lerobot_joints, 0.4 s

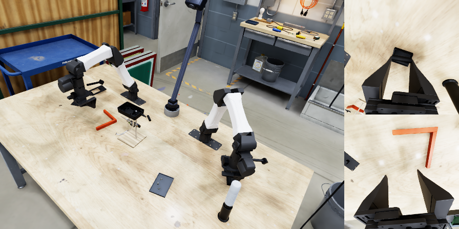R joints 0 27 72 83 89 -1, 398 -296 115, -4 1 -100, -2 100 1, 75. L joints -51 17 101 72 92 -107, 216 575 56, -14 -10 -98, 81 56 -17, 47. Camera 1019 725 921, -65 -46 -60, -63 77 9
{"right_j1.pos": 0.4, "right_j2.pos": 27.3, "right_j3.pos": 72.4, "right_j4.pos": 82.8, "right_j5.pos": 89.2, "right_j6.pos": -0.8, "right_grip.pos": 100, "left_j1.pos": -51.4, "left_j2.pos": 16.8, "left_j3.pos": 101.0, "left_j4.pos": 71.9, "left_j5.pos": 92.4, "left_j6.pos": -106.8, "left_grip.pos": 63}

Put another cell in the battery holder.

{"right_j1.pos": 0.4, "right_j2.pos": 27.3, "right_j3.pos": 72.4, "right_j4.pos": 82.8, "right_j5.pos": 89.2, "right_j6.pos": -0.8, "right_grip.pos": 100, "left_j1.pos": -50.8, "left_j2.pos": 16.4, "left_j3.pos": 103.1, "left_j4.pos": 70.7, "left_j5.pos": 92.7, "left_j6.pos": -110.3, "left_grip.pos": 50}
